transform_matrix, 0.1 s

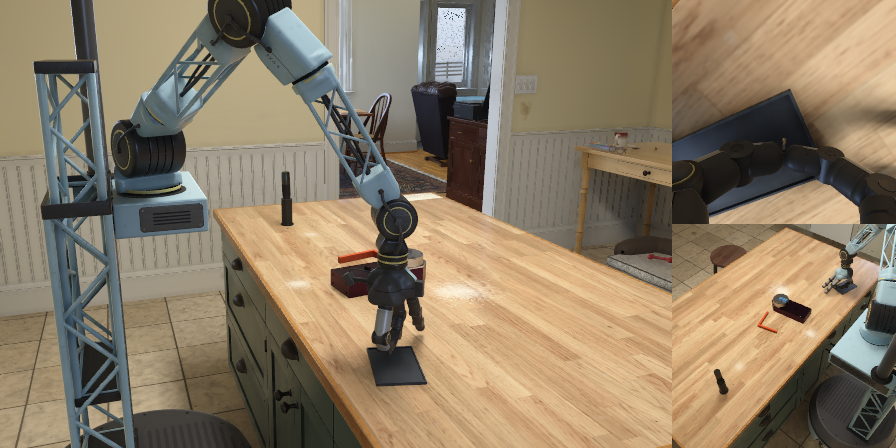R 482 -462 780, 0 0 -100, 68 74 0, 0, tips 0 -13 158, 30 113 166, 0 10 160, -30 115 165. Camera -14 -1526 1362, 32 91 -26, 94 -33 0
matrix: -0.737 0.676 0.000 0.482 0.676 0.737 -0.003 -0.462 -0.002 -0.002 -1.000 0.780; gripper: 0.000; thumb: 0.000 -0.013 0.158; index: 0.030 0.113 0.166; middle: 0.000 0.010 0.160; ring: -0.030 0.115 0.165

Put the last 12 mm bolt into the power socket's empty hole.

matrix: -0.737 0.676 0.005 0.484 0.676 0.737 -0.010 -0.458 -0.011 -0.004 -1.000 0.792; thumb: 0.000 -0.011 0.158; middle: 0.000 0.008 0.159; ring: -0.030 0.118 0.162
